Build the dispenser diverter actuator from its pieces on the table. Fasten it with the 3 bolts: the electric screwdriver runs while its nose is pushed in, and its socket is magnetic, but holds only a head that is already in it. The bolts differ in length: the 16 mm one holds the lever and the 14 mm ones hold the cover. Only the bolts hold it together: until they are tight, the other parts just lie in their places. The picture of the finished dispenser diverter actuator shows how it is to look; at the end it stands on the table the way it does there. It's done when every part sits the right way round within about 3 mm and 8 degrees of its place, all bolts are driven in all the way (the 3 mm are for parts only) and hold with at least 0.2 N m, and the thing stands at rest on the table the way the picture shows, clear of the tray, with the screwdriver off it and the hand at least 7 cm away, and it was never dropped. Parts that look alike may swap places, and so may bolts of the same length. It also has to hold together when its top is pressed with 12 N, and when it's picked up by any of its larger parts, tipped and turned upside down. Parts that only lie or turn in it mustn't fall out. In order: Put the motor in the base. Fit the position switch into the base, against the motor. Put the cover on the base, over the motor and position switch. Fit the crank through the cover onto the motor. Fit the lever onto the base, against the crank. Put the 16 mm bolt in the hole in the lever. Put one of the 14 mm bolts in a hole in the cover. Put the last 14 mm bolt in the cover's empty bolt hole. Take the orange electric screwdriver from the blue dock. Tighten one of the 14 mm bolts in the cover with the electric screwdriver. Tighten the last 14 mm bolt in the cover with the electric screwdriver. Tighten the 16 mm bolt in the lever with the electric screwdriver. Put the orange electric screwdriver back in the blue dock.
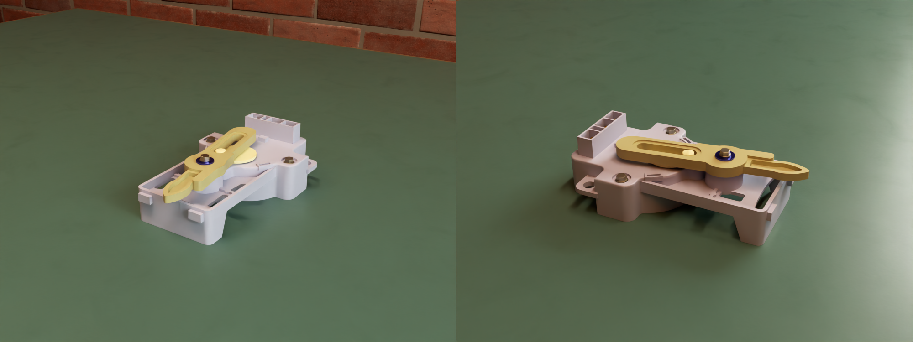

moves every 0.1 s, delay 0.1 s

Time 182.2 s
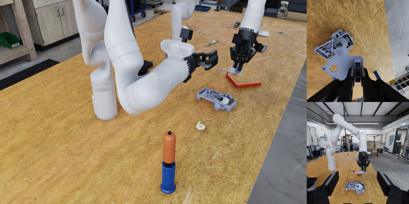C534 R535582444554500584584500446085e463523420 L584627497475589462544475414013e564512580

L499521499514488496500
L500520499514488496500
L501519500514488495500
L500518499514488495500
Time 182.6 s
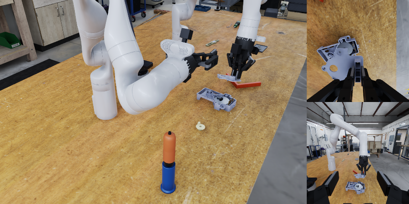C534 R535582444554500584584500446085e463523420 L584635497485596477558490419013e557516570

L498519498513488494500
L499520500512489494500
L499520500510490495500
L500521499508492496500
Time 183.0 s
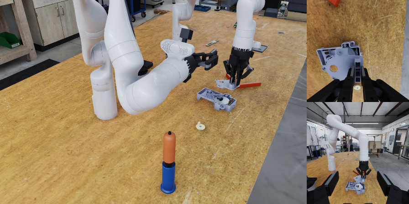C534 R535582444554500584584500446085e463523420 L584643496496600494571498429013e548523558

L499523499506495498500
L499522499503498499500
L501519500
L500513500
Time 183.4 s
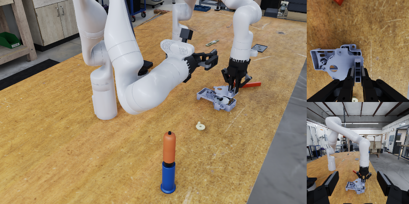C534 R535582444554500584584500446085e463523420 L584652496500600501575501434013e545530550

L500509501
hold
hold
hold
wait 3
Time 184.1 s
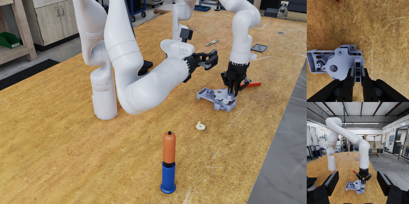C534 R535582444554500584584500446085e463523420 L584655496500600500575500434013e546531549

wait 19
L500501500
L499502501
L499504502
L499504501
L500503501501499499500
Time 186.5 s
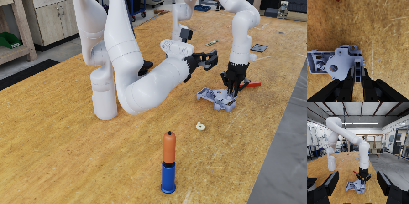C534 R535582444554500584584500446085e463523420 L583656496500600500575500434013e546531549

L500502501
L500502500500500500500
L500503500
L500504501
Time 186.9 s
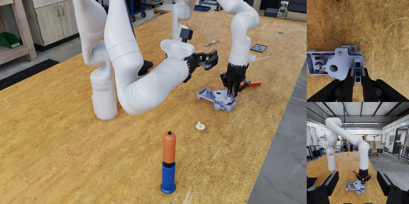C534 R535582444554500584584500446085e463523420 L583657497500600501575500434013e545532548

L500503500
L501502499
L502502499
hold
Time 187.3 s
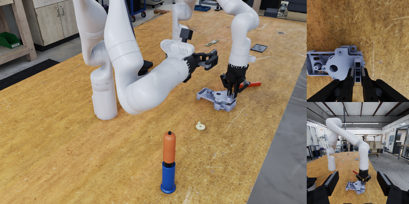C534 R535582444554500584584500446085e463523420 L583658496500600501575500434013e545532548

L502501499
hold
L502500499
hold
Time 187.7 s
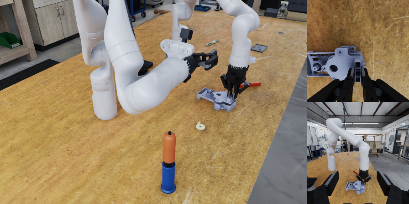C534 R535582444554500584584500446085e463523420 L584659496500600501575501434013e546533547

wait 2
L501499500
hold
L500500500
hold
L501501500
hold
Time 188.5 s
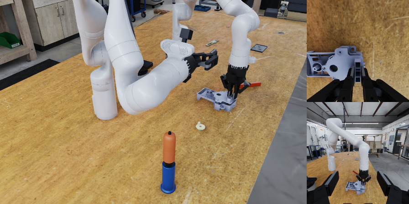C534 R535582444554500584584500446085e463523420 L584659496500600501575500434013e546533547

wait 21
L500501499500500499500
L500503499499500499500
L500504499499500499500
L500503499
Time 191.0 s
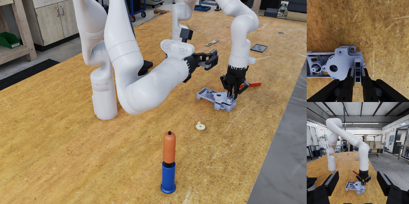C534 R535582444554500584584500446085e463523420 L584660496501600500575500434013e546533547

hold
L499502499
hold
L500501499500499499500
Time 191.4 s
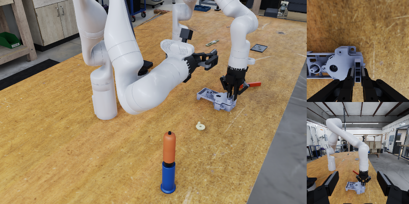C534 R535582444554500584584500446085e463523420 L584661496501600500575499434013e545533547

L501501499
L501501500
L501500501499500500500
L501500501
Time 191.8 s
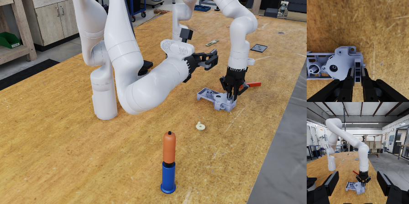C534 R535582444554500584584500446085e463523420 L584661496502600500576499435013e545534546

L500500500
L499501500
L499502499
L499502499500499500500
L500501498
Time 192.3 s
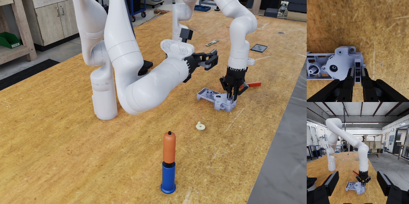C534 R535582444554500584584500446085e463523420 L584661497502600500576499435013e545533547

L501501498
L502501498
L502502499499501500500
L502502500499502499500
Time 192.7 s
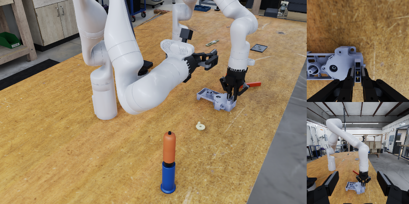C534 R535582444554500584584500446085e463523420 L584662496501600500576500435013e546534546

hold
L501502501
L500502501
L500502501500500499500
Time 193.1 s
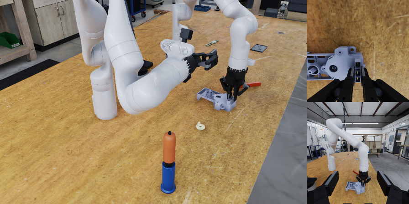C534 R535582444554500584584500446085e463523420 L584662496501600500575499434013e546534546

L499502501500499500500
L499502500500498500500
hold
L500502499500500500500
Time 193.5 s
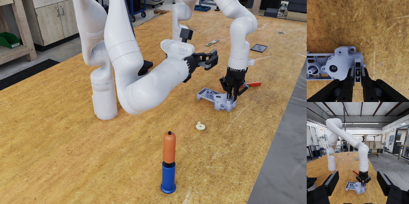C534 R535582444554500584584500446085e463523420 L584662497501600500576499435013e545534546

L500502499500501500500
hold
hold
hold
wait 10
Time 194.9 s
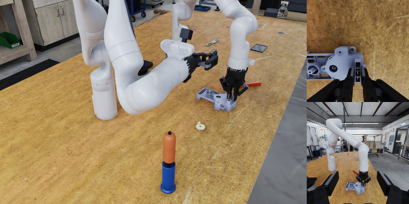C534 R535582444554500584584500446085e463523420 L584662496501600500576499435013e545534546

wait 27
R500502500499500500460 L500501500500500500514
R501504501497500501460 L500501500500500500509
R501508503494500501460
R501512505490500501460 L500499500
R501518506486499501460 L500495500
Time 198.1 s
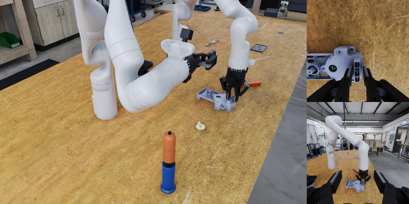C534 R536584445554504584584498446063e463522421 L584662496501600500576499435026e546534546

R503522507482498502474 L500490500
R504525508481498502500 L500483500
R504524508480498502500 L500477502
R504525507480498503500 L502475508500500500528
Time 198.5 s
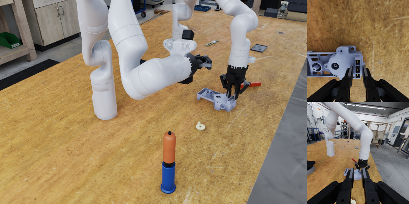C534 R537593448552524582585488449018e464517428 L584658496501600500576499435022e545532548

R503524508481497503500 L505477516
R502525507481497503500 L508484527e498483517
R502525507480496503500 L512490535
R503525508481495503500 L513496541500501500500
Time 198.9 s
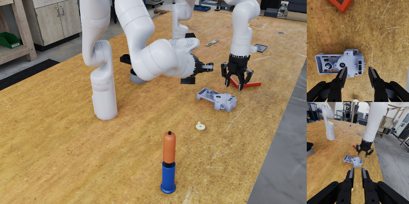C534 R538603451548548574588478457018e466512438 L586649503501600500576499435050e544525555

R504524507481495504500 L515499546
R504523506481495504500 L516499547
R504522506481494504500 L516501546
R503523506481494504500 L515502545501501500500
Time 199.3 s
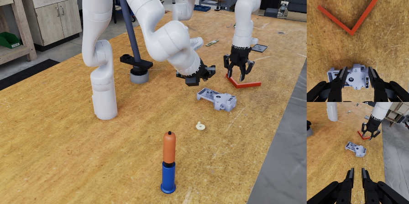C534 R540614454539569561592473471018e468508448 L592648521501600499575499434050e548518564

R503523507482494505500 L515501545
R504523507482493505500 L515499545
R504525508482493506500 L515498547
R504525508482493506500 L515499548500501500500
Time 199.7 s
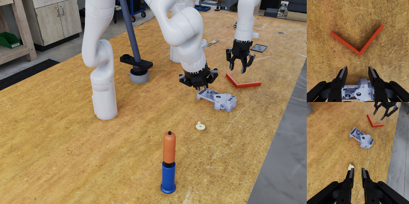C534 R541624456529585545596475487018e471505456 L599648540501600500574499433050e553513573

R503524507483492506500 L516500548
R503523506483492507500 L516501547
R503524506483492507500 L515501547
R503524507484492507500 L515500547501500500500
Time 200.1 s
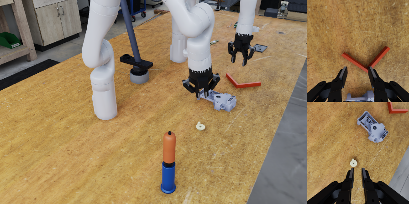C534 R543634459516595526598483504018e477505463 L606648560501600499574499432050e558509583

R501524506485492508500 L516499546501501500500
R501524506486493507500 L516499546
R500525504489495506500 L515499548
R499526503493496504500 L514499548
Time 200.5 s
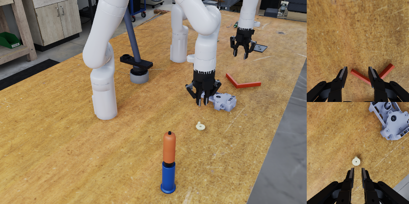C534 R544644462504600506598495517018e488508470 L613648580501600500573499432050e564507591

R499524502496498502500 L512499548500501500500
R499519501 L509500548
R499514500499500501500 L507499547
R499508499 L505499547
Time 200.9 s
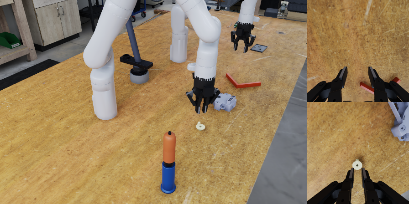C534 R544654463500600500598500521018e497512473 L619648600501600499572499431050e569506600

R500503500 L504498547501500500500
L503498547
L501498546500501500500
L498499546
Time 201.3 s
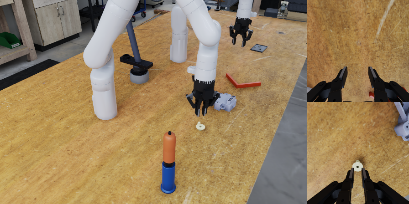C534 R544656462499600499598501521018e499513473 L621647620501600500572499431050e572506608

L494499547
L490500548501500500500
L487500548
L485500547
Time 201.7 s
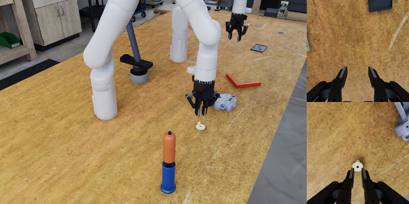C534 R544656462499600499598501521018e499513473 L619647640501600499571499430050e575505617

L485500547500501500500
L485500547
L485501547
L484501546
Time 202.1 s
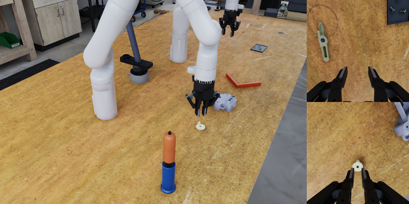C534 R544656462499600499598501521018e499513473 L613647660501600499571499429050e576506627

L484499547501500501500
L485499546
L486501543500501500500
L489505537
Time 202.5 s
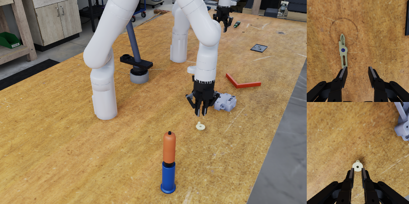C534 R544656462499600499598501521018e499513473 L607646680500600500570500429050e578507637

L491511529
L493516519
L496519509
L499517502501500500500
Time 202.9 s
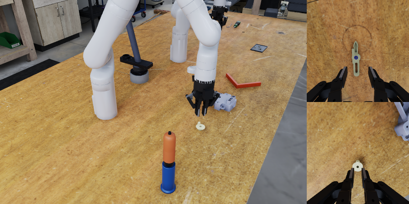C534 R544656462499600499598501521018e499513473 L603651692500600499570499428050e582511647

L500513499
L502507499
hold
hold
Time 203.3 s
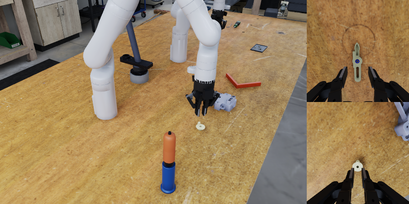C534 R544656463499600499598501521018e499513473 L603656693500600500570500428050e585513650

hold
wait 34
R500501500
R500503500
R499507500
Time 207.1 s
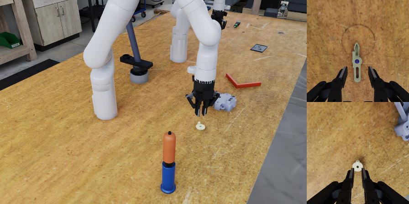C534 R544656462499600499598501521018e499513473 L603656693500600500570500428050e585513650

R499511500
R500515500500501499500
R500517500
R499517500
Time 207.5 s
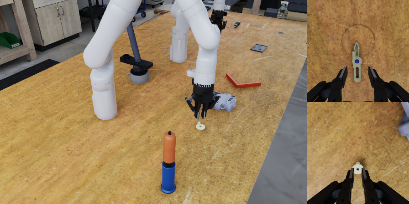C534 R544661463500600499598501521018e502515472 L603656693500600500570500428050e585513650

R499516500
R500512499
R500508499
R501504499
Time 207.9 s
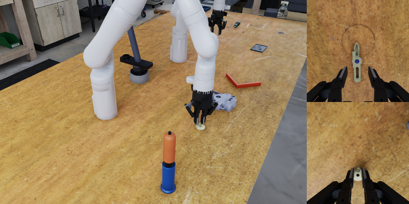C534 R544667462500600499598500520018e507518471 L603656693500600500570500428050e585513650

R501503500
hold
hold
R500503500501500500491
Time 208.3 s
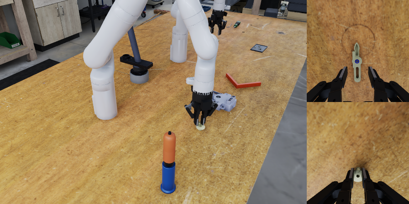C534 R544668462500600499598500520018e507519471 L603656693500600500570500428050e585513650

R500503500501500500491
R501503500500500500491
R499503500500500500495
R499503500500500500495
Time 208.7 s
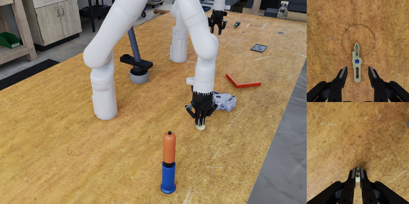C534 R544668462500600500598500520009e507519470 L603656693500600500570500428050e585513650

hold
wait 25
R499501501
R499498501
R499492501
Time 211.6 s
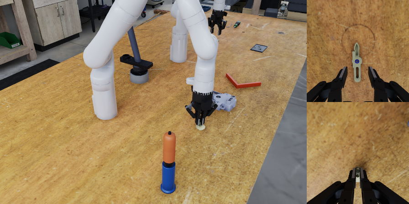C534 R544668462501600500598500520008e507519470 L603656693500600500570500428050e585513650

R500483500
R501475499e481487500
R502470501
R505468508500498500500
